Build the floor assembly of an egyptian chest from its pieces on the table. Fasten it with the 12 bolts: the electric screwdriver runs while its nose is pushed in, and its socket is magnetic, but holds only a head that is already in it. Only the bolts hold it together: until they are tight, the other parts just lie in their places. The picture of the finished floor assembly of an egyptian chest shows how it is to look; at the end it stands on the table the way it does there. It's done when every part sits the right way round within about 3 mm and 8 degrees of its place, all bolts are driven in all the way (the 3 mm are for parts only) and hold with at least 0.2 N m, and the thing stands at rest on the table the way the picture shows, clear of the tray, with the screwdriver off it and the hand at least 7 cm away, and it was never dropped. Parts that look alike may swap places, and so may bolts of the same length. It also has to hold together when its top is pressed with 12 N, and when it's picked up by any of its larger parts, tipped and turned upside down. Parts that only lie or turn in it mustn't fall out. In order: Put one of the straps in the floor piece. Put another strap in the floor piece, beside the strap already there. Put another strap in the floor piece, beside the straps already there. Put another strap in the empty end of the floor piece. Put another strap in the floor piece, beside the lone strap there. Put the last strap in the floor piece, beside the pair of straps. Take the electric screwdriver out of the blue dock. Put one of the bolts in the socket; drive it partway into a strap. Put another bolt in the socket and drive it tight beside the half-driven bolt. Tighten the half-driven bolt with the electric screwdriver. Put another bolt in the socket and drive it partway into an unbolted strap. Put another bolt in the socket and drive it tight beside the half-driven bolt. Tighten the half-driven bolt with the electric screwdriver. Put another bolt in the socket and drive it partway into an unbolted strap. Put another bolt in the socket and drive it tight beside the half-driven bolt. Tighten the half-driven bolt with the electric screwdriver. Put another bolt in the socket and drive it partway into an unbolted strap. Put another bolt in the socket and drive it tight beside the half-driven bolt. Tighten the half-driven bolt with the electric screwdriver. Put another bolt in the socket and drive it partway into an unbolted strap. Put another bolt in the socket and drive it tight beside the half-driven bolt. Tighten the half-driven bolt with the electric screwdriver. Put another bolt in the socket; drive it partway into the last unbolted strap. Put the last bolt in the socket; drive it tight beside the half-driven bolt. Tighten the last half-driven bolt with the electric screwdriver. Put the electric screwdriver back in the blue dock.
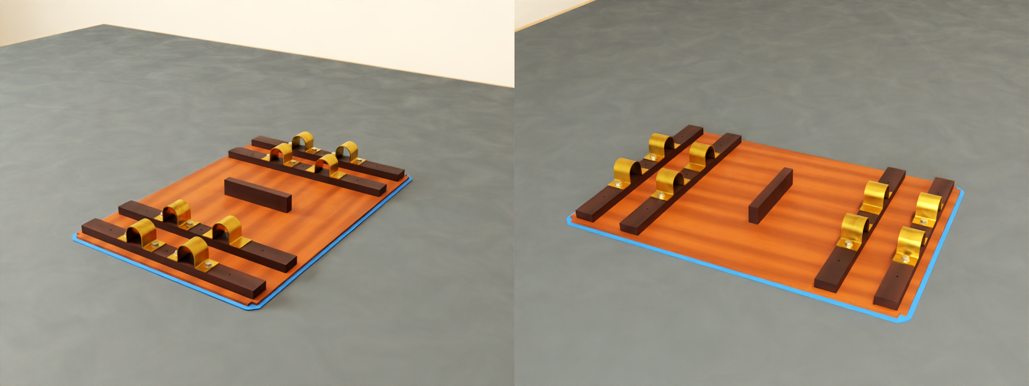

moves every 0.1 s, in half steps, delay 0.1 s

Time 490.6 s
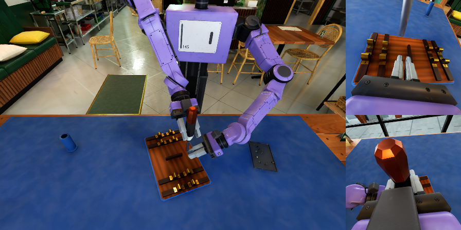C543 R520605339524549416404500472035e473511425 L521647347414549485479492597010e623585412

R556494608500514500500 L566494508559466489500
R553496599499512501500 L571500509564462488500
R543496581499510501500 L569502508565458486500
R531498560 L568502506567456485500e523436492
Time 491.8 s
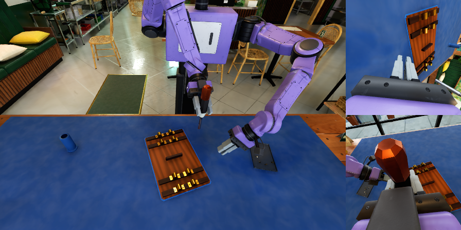C543 R532604362516549414402500482035e488504434 L556647352439579493421439505010e635557411

L571502506550440479500
L571500506545438478500
L571500506544436476500
L571500506543436478500e490456499
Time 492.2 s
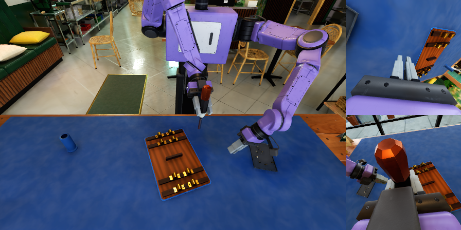C543 R532604362516549414402500482035e488504434 L568647353450586497421453460010e635550411

L571502506540434478500
L571502506538434476500
L572500508536432473500
L569500508533434473500
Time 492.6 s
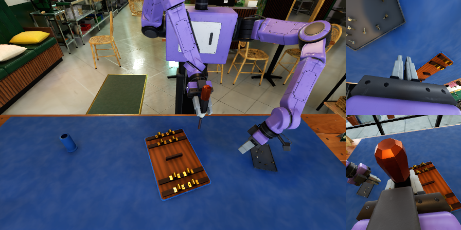C543 R532604362516549414402500482035e488504434 L580647354462592501440476424010e633544411

L562506509527438476500
L552516508523448480500
L535528505516464485500
L520534503509480492500
